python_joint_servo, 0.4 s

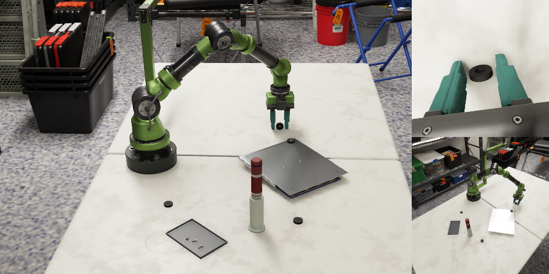R joints -17 47 22 86 -39 61 112, 421 248 17, 0 -2 -100, 99 13 0, 38. Camera 422 -1718 1019, -12 87 -47, 99 11 -4
arm.servo_j([-0.289, 0.820, 0.378, 1.496, -0.673, 1.069, 1.951])
arm.gripper.move(0.038)

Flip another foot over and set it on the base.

arm.servo_j([-0.538, 0.905, 0.210, 1.319, -0.872, 1.362, 1.993])
